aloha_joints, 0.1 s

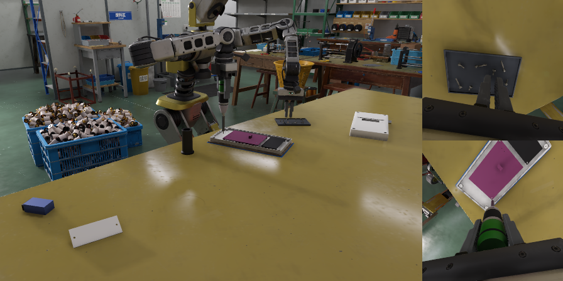R joints 97 76 -83 128 -81 100 -7, 329 -293 196, 1 -1 -100, 87 -50 1, 37. L joints 105 19 -128 93 -75 56 -1, 454 89 40, 0 -1 -100, -91 -42 0, 9. Torso joints 346. Base. Camera 955 -1370 490, -50 79 -36, 85 53 0
[1.829, 0.332, -2.236, 1.618, -1.307, 0.982, -0.012, 0.08, 1.687, 1.321, -1.444, 2.228, -1.407, 1.744, -0.125, 0.34, 0.346, 0.000, 0.000, 0.000]

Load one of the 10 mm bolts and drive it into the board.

[1.829, 0.332, -2.236, 1.619, -1.308, 0.981, -0.011, 0.09, 1.689, 1.322, -1.442, 2.226, -1.402, 1.746, -0.127, 0.25, 0.346, 0.000, 0.000, 0.000]
